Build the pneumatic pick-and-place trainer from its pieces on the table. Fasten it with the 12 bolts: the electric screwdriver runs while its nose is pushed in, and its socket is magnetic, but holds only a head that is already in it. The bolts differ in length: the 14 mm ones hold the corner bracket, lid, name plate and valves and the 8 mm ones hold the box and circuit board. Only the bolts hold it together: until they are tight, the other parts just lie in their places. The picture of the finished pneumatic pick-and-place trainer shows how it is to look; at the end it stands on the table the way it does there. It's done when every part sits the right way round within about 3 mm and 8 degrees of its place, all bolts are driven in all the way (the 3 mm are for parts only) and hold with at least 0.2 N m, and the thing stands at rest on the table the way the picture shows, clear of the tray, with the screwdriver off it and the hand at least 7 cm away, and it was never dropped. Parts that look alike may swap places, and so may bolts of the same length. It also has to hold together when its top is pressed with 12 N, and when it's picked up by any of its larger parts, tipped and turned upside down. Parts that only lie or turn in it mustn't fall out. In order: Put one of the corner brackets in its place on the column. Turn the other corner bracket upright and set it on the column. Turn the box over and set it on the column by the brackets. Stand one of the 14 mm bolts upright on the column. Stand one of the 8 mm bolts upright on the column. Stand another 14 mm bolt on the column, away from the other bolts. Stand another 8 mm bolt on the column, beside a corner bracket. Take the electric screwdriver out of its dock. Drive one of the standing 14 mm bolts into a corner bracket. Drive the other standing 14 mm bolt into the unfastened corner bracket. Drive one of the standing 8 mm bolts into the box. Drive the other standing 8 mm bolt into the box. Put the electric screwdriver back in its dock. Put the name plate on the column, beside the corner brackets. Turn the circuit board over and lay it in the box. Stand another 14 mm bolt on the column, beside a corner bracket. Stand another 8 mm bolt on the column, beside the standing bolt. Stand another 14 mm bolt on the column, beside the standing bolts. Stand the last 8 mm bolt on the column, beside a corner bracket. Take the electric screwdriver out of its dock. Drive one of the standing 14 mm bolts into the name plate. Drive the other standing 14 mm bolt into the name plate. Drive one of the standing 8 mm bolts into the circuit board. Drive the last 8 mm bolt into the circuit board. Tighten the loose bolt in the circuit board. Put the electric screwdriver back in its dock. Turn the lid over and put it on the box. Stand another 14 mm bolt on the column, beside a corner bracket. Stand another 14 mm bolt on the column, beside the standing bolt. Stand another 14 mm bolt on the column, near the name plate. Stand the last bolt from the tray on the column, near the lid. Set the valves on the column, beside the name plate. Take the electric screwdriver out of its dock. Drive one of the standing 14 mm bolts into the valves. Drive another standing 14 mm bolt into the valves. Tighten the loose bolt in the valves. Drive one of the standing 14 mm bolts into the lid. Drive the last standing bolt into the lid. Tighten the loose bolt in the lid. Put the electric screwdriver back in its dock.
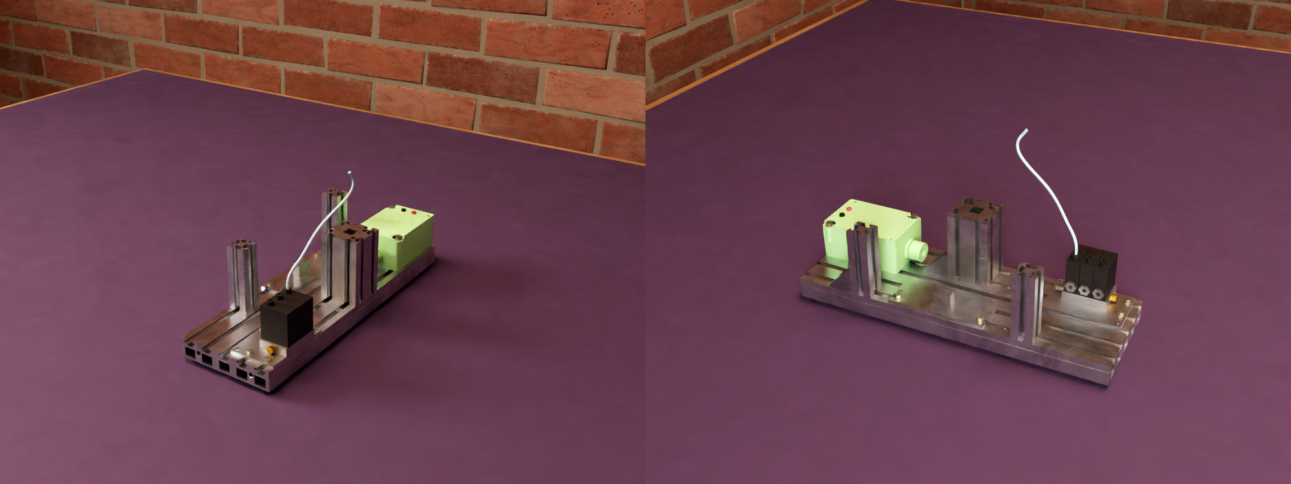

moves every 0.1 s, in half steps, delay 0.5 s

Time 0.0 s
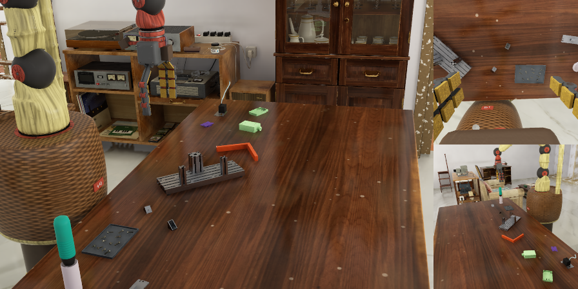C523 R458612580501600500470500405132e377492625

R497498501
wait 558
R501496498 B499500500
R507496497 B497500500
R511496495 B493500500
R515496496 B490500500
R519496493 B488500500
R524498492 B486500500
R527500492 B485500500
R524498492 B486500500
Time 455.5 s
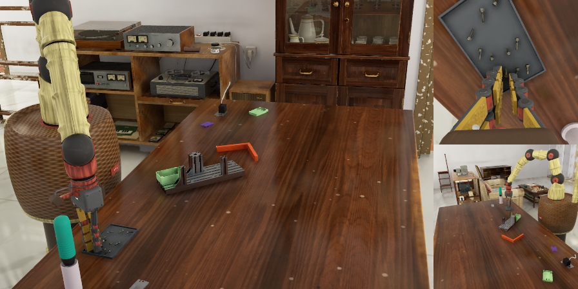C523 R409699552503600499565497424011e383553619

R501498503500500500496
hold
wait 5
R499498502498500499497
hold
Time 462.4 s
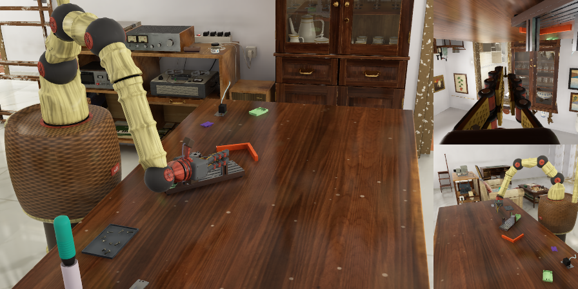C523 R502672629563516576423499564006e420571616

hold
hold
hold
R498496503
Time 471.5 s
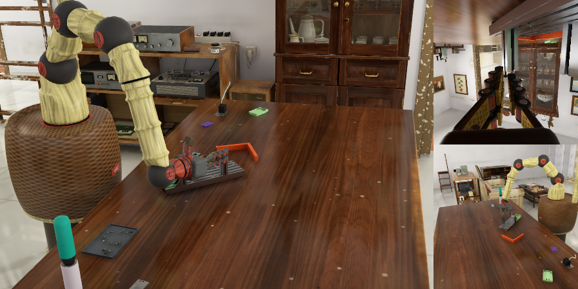C523 R497680643563516576423501564006e423573621

R498498503
hold
hold
hold
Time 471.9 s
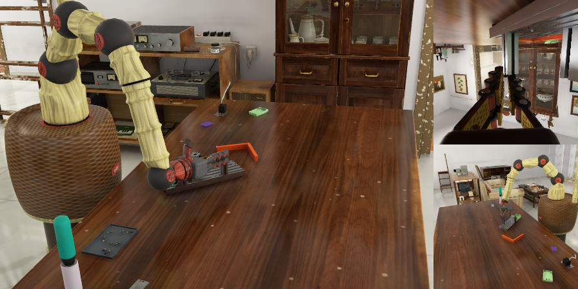C523 R497680643563516576423501564006e423574621

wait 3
R497496505
hold
R497496505
R496496502
R494496501
R493496500
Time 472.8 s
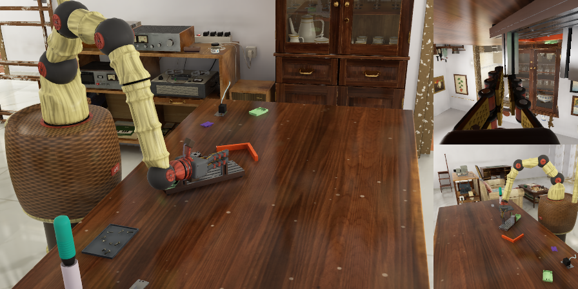C523 R497680643563516576423501564006e423573621

hold
hold
R498496503
hold
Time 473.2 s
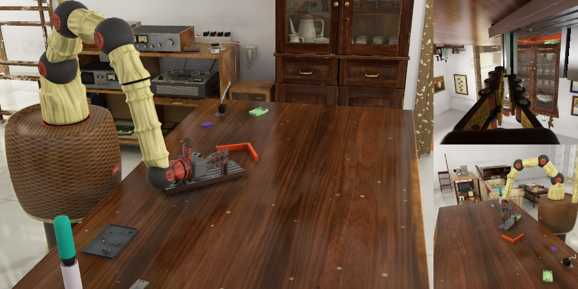C523 R497680643563516576423501564006e423573621

hold
hold
hold
hold
hold
hold
R499496502500500500506
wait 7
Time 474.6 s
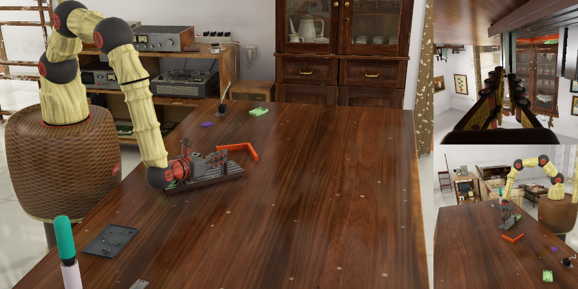C523 R496680643563516576423501564006e422573621

hold
hold
hold
hold
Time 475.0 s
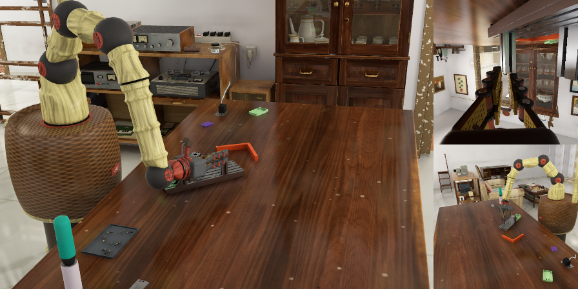C523 R496680643563516576423501564012e422573621

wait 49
R497494501
R493482496
R488470485497498501500
R472462462488490497500
R455464441477478495500
R440468424465466491500
R433474420457458489500
R428478421453454488500
R427482423452452490503
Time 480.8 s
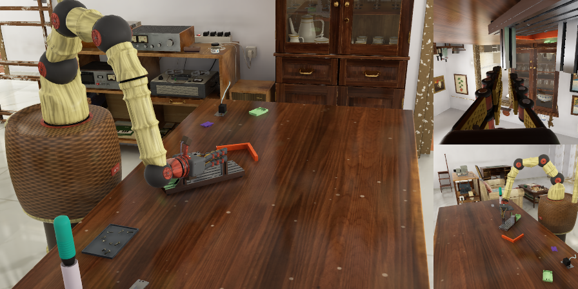C523 R493676639561518577422504562012e419569620

R429488422452452490503
R433492424452452490503
R431496423453454488503
R430494418453454488503
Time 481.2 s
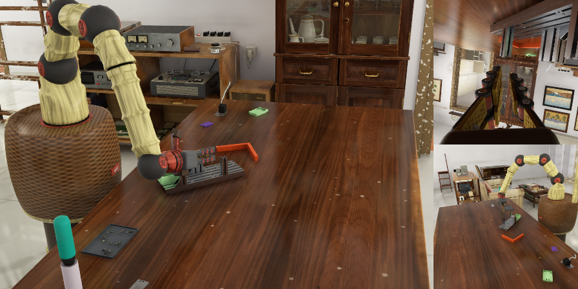C523 R483671625545533583411521540012e412561616

R426498415452452490497
R429496415452452490500
R429498415452454490500
R428498414452454490500
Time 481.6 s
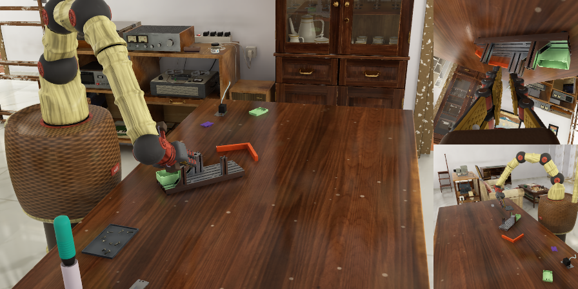C523 R467668608521561577407537496014e408554616

R425498417450452489500
R425496422450452489500
R428492421449454490500
R432492421451456491500
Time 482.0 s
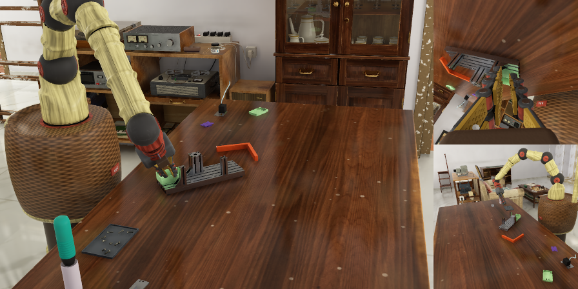C523 R454668593507579560416537460011e403546619

R440492427458460491500
R449494440466466494500
R464494457474476495500
R478496476482486498500
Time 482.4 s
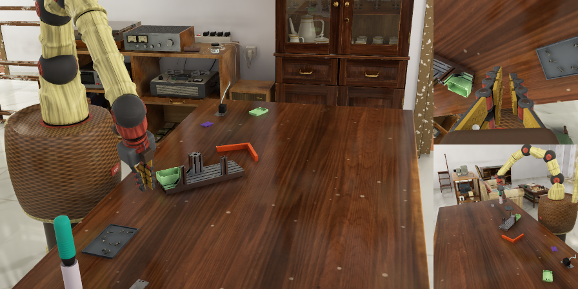C523 R439668576500595532438525426011e395537625

R491496489491492499500
hold
hold
hold
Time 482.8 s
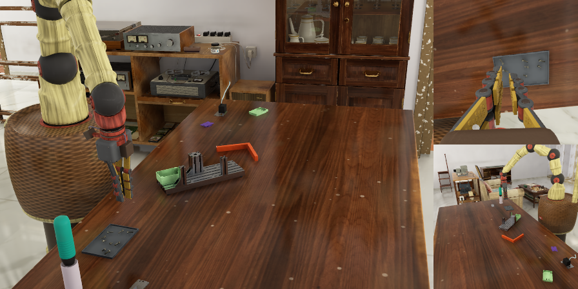C523 R427668561502600504462504408011e388533630

hold
hold
hold
hold
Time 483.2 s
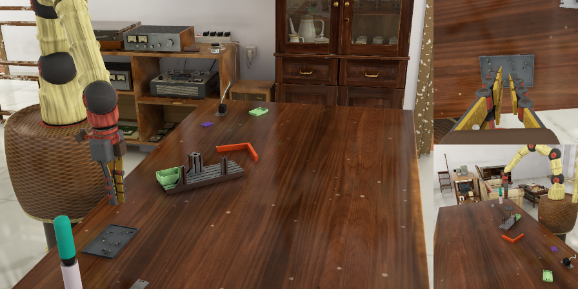C523 R426668560502600500465501406011e387532631

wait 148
R496500502500512500500
R493506500500528500500
R488512499499546502500
R486516500499558502500
R484520502499564502500
R483520503499566502500
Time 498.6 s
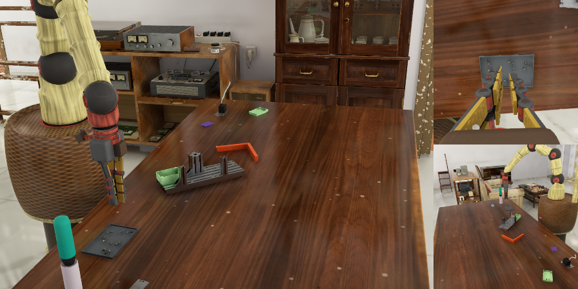C523 R426668560502600500464501407011e387532631

R482518502499566502500
R483516501499566502500
R483516501499566502500
R484516502499568502500
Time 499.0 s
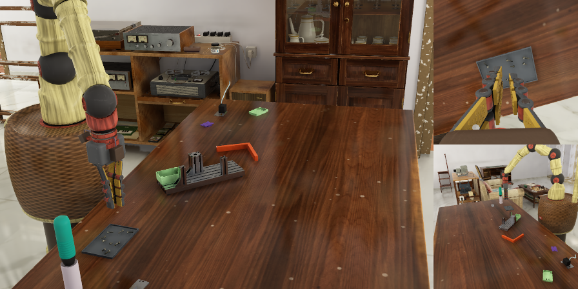C523 R424671559501600499435500424011e387534629

R485516504500568500500
R482516505500566500500
R482518502499566502500
R483518501499566502500e499520490
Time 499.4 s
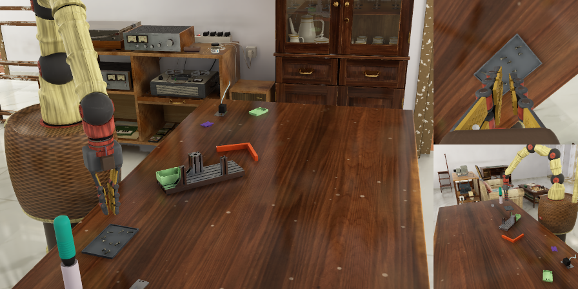C523 R421676558499600499405498468011e387535627

R486518500499566502500
R486518500499566502500
R486522500499558502500
R486534503500544500500
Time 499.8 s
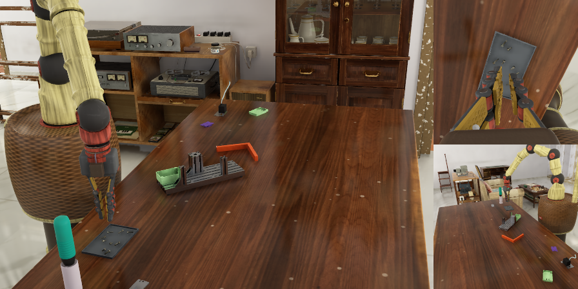C523 R418680558498600500400498509011e386537625

R489540505500526500500
R493536503
R498528503
R499520504
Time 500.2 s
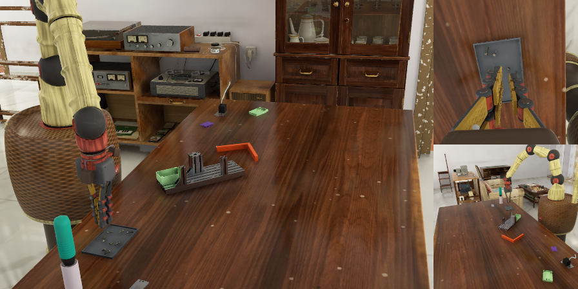C523 R414685557496600501418496557011e386541623

R501510503
R499502502
hold
hold
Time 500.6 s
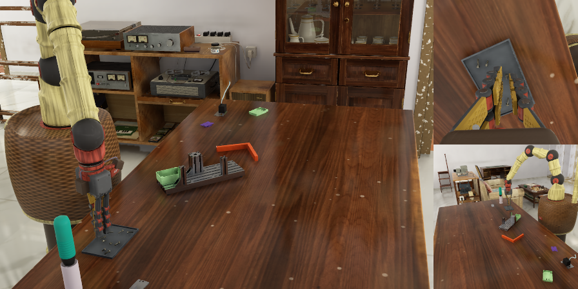C523 R413692557497600502425496567011e386545620

hold
hold
hold
hold
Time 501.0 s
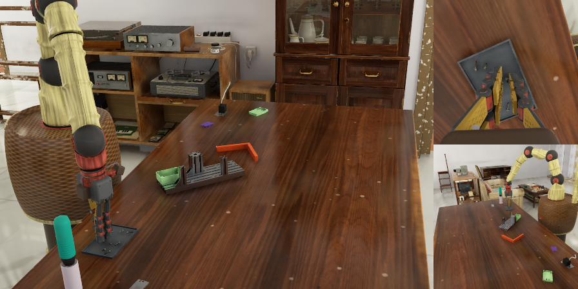C523 R413695557497600502425496566011e387546619

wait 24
R499498502
R498502503
R496506502
R496508502
R496508502
R498508503
R499506502
R499502502
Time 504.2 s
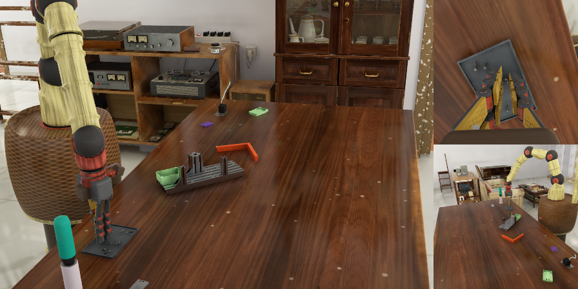C523 R412696557497600502425496566011e387547619

R499500502
R498500503
R499502502
hold
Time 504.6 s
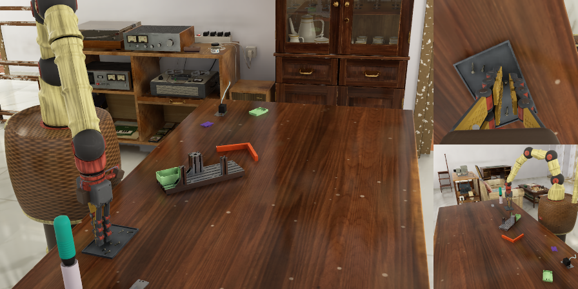C523 R412698557496600502425496566011e387548618

R499496502
hold
hold
hold
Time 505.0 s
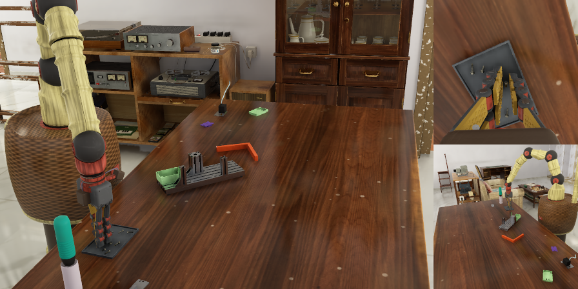C523 R412699557497600502425496566011e387548618

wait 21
R499496502500502500496
hold
hold
hold
hold
hold
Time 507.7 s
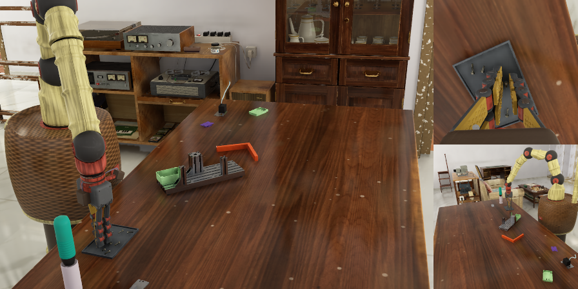C523 R412699557496600502426496567011e387548618

R498498503500500500497
hold
hold
hold
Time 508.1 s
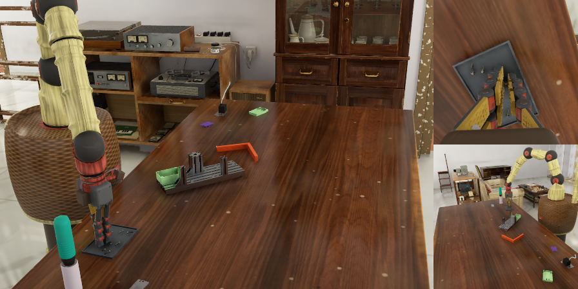C523 R412699557496600502426496567007e387548618

hold
hold
hold
hold
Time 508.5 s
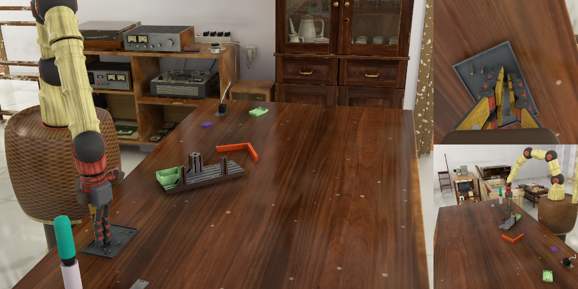C523 R412699557496600502426496567006e387548618

R498496499497500498500
R497494498494500494500
R496494495
R496496495
R498498496
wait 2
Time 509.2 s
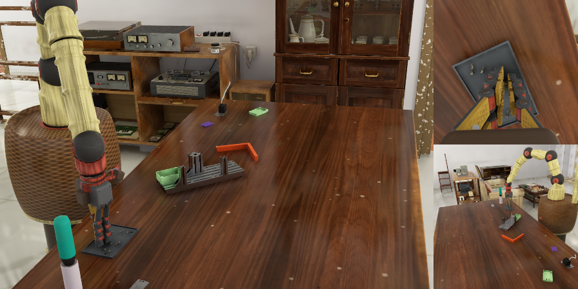C523 R412699557498600500426499567006e386548618

hold
hold
hold
hold
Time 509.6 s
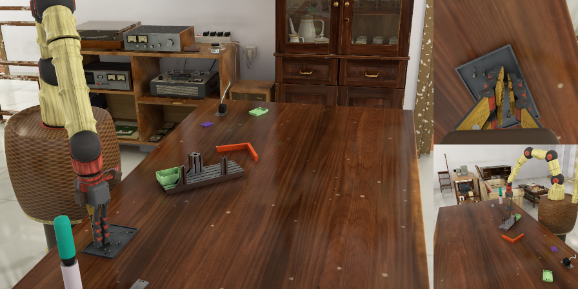C523 R411699556499600500426499567006e386548618

R499496502500500500504
hold
hold
hold
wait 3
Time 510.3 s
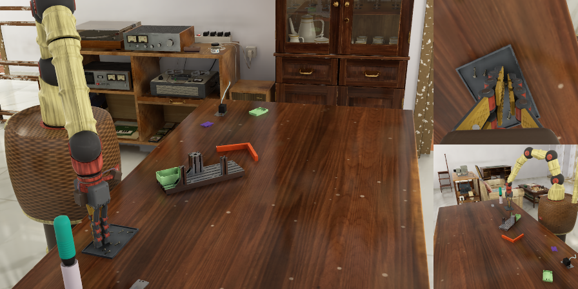C523 R411699556499600500426499567007e386548618

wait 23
R499492502500496500500
R499482502500484500500
R499476502500468500500
R499480504500448500500
R499488504500434500500
R499492504500428500500
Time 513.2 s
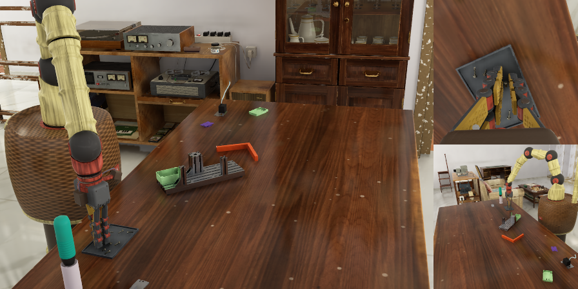C523 R411698556499600500425499566010e386548618

R499494502500428500500
R498494503502428501500
R498492503502428501500
R499492502502428501500
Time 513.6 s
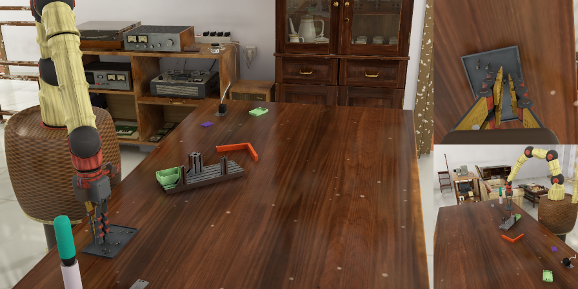C523 R412695556499600499405500532010e385546619

R499494502501428498500
R499494502501428498500
R498492503500428500500
R499490502500428500500
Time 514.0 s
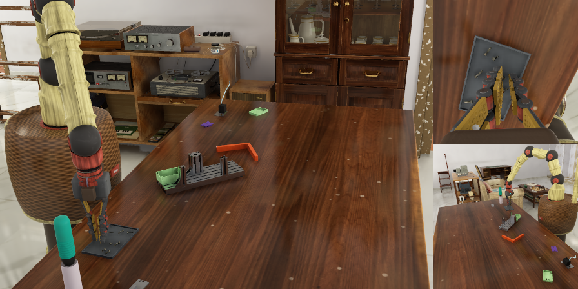C523 R412694557499600500402499481010e386545619

R501492503502428501500
R499494502503428499500
R499494502503426499500
R499494502501428498500
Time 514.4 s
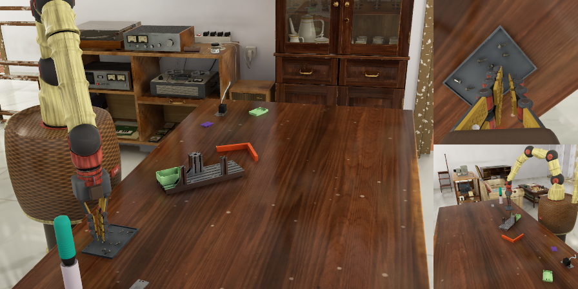C523 R412694558500600500424500435010e385545619

R501494503500428500500
R501494503500428500500
R499492502503428499500
R499492502503428499500
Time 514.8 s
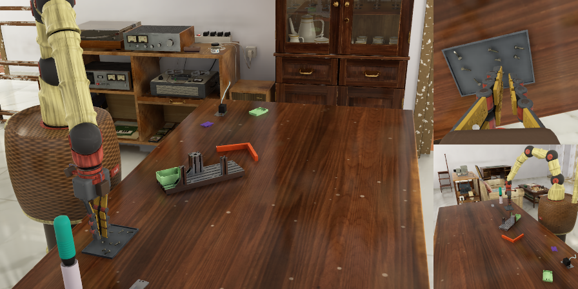C523 R412693558500600501460501408010e386545619

R497492501501428498500
R498492503501428498500
R498492503503430499500
R499490504503438499500
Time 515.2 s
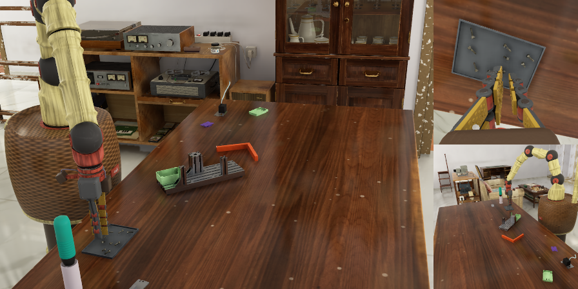C523 R412692559499600502511502401010e386544619

R501494503501452498500
R501508503
R501522503500492500500
R499524502
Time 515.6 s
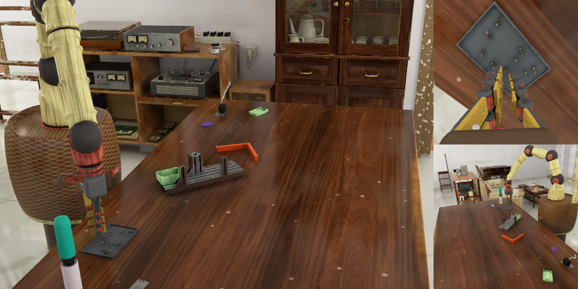C523 R411691559499600503558503419010e386544619

R498516499
R497506501
hold
hold
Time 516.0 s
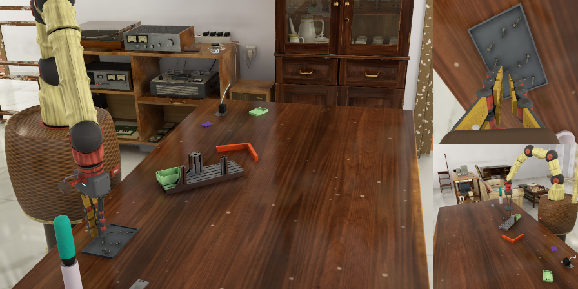C523 R411694559498600504575504434010e386545618

hold
hold
hold
hold
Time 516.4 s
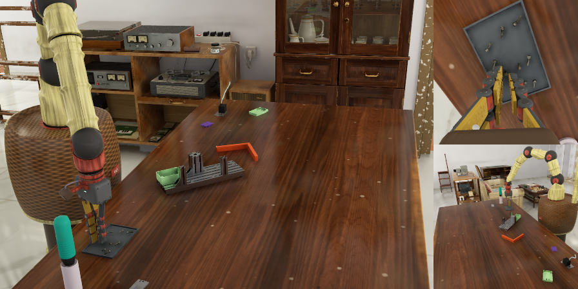C523 R411696558498600503575503433010e387546617

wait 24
R498498503
R498502503502498504500
R498504503
hold
hold
R497494501500500500500
hold
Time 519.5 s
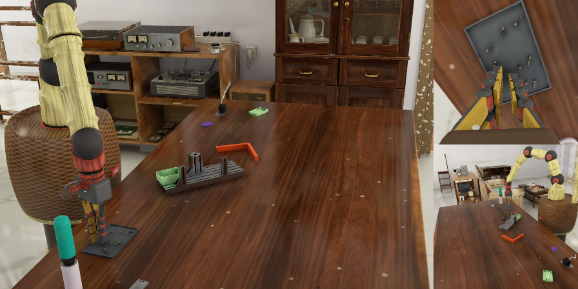C523 R410697559497600505575505434010e387547617

hold
hold
hold
hold
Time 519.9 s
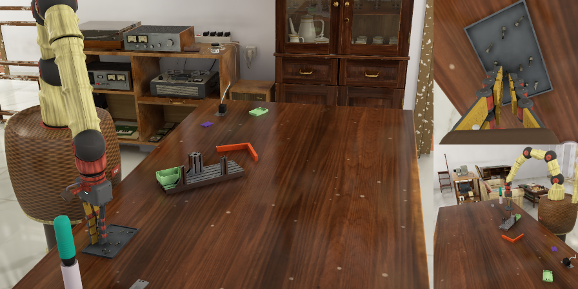C523 R410697559497600505575506434010e388547616

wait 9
R499498502
R500502500
R500504500
R500504500
R499504502
R501504503
R501502503
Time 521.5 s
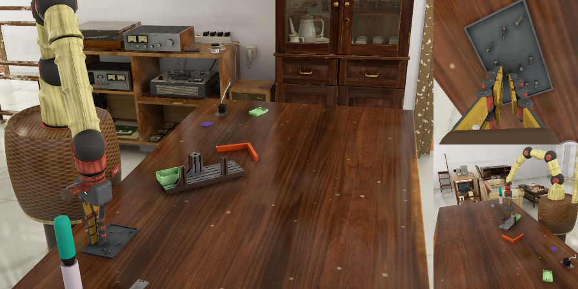C523 R410697558497600505575506434010e388548616

R498496503
R498496503
hold
hold
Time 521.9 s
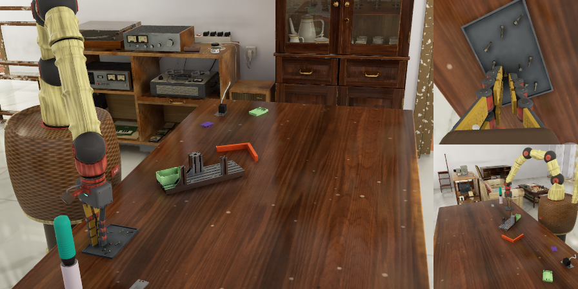C523 R411699558497600505575506434010e388549615

hold
hold
hold
hold
